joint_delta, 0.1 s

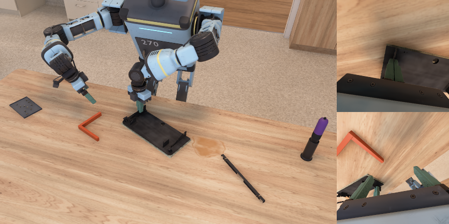R joints 107 45 -76 91 -74 96 91, 497 -217 116, -32 28 -90, -70 -71 3, 110. L joints 133 10 -120 102 -82 61 61, 449 17 45, 1 0 -100, 42 91 0, 0. Torso joints 365. Base. Camera 1438 456 942, -73 -22 -65, -30 95 1

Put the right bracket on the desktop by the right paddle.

R503501502502502502502500 L504497494501501493506500 T498 B500500500
